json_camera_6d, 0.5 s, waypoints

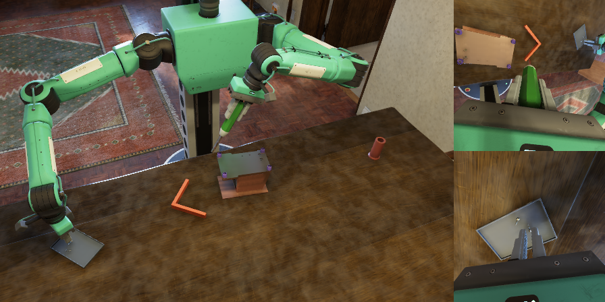R -522 281 1192, -3 70 71, -72 -51 48, 10. L 21 -112 1146, -43 71 56, -86 -14 -49, 29. Camera 1096, 2 -71 -71
{"right": {"position": [-0.522, 0.281, 1.192], "rotation": [-0.696, 0.498, -0.517, -0.717, -0.508, 0.477], "gripper": 0.010}, "left": {"position": [0.021, -0.112, 1.146], "rotation": [0.269, 0.695, -0.667, -0.860, -0.139, -0.491], "gripper": 0.029}}

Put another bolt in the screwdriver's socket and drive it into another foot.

{"right": {"position": [-0.522, 0.281, 1.192], "rotation": [-0.696, 0.496, -0.518, -0.717, -0.508, 0.478], "gripper": 0.010}, "left": {"position": [-0.009, -0.090, 1.141], "rotation": [0.268, 0.692, -0.670, -0.822, -0.199, -0.534], "gripper": 0.001}}
